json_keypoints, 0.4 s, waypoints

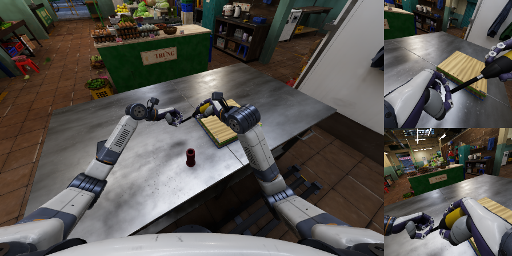R 556 -30 228, 26 70 -67, 96 -23 13, 27, tips 15 23 124, 23 65 125, 6 66 125, -10 43 56, -22 42 51. L 584 54 126, -24 -71 -66, -96 28 5, 0, tips 18 -40 106, 21 -53 107, 7 -45 64, -10 -42 58, -21 -41 52. Base. Head 0 48. Camera 129 0 599, 67 0 -74, 0 -100 0
{"right": {"points": [525.1, -114.0, 307.7, 533.4, -24.8, 224.5, 578.7, -35.8, 230.5], "thumb": [15.3, 23.5, 124.2], "index": [23.4, 64.9, 125.3], "middle": [6.4, 66.1, 125.1], "ring": [-10.1, 43.5, 55.8], "little": [-21.6, 41.6, 51.0]}, "left": {"points": [613.3, 139.2, 206.1, 574.5, 57.2, 126.9, 593.7, 51.6, 125.9], "thumb": [18.5, -40.5, 105.9], "index": [21.1, -53.0, 107.4], "middle": [6.5, -44.7, 64.2], "ring": [-9.7, -42.1, 57.5], "little": [-21.5, -40.9, 52.4]}, "base": [0.0, 0.0, 0.000], "head": [0.001, 0.837]}

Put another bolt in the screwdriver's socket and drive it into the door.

{"right": {"points": [525.0, -113.0, 307.0, 541.6, -25.7, 224.8, 572.1, -33.3, 229.1], "thumb": [18.9, 52.9, 114.2], "index": [21.6, 53.6, 121.7], "middle": [5.8, 52.9, 119.4], "ring": [-10.2, 43.6, 55.6], "little": [-20.9, 40.8, 51.8]}, "left": {"points": [612.8, 131.3, 212.9, 574.6, 49.7, 133.1, 593.8, 44.3, 131.9], "thumb": [20.4, -50.4, 100.9], "index": [21.6, -42.9, 100.6], "middle": [6.6, -44.7, 63.2], "ring": [-10.7, -43.1, 56.5], "little": [-21.5, -41.9, 51.4]}, "base": [0.1, -0.1, 0.000]}
